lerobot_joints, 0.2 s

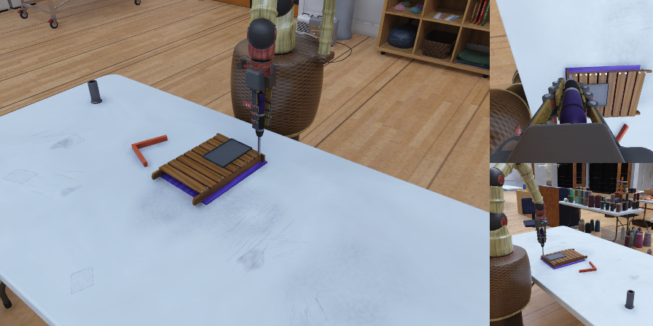R joints -28 5 41 102 1 30 -59, 447 225 166, 2 2 -100, 100 -6 2, 29. Torso joints 255. Base. Camera 1415 891 828, -65 -49 -58, -60 80 0
{"j1.pos": -28.0, "j2.pos": 5.2, "j3.pos": 40.7, "j4.pos": 102.2, "j5.pos": 0.7, "j6.pos": 30.3, "j7.pos": -58.7, "grip.pos": 22, "t1.pos": 254.9, "forward.pos": 0.0, "left.pos": 0.0, "turn_left.pos": 0.0}

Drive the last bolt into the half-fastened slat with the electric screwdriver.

{"j1.pos": -28.1, "j2.pos": 5.6, "j3.pos": 40.9, "j4.pos": 102.1, "j5.pos": 0.4, "j6.pos": 29.9, "j7.pos": -58.2, "grip.pos": 0, "t1.pos": 254.7, "forward.pos": 0.0, "left.pos": 0.0, "turn_left.pos": 0.0}
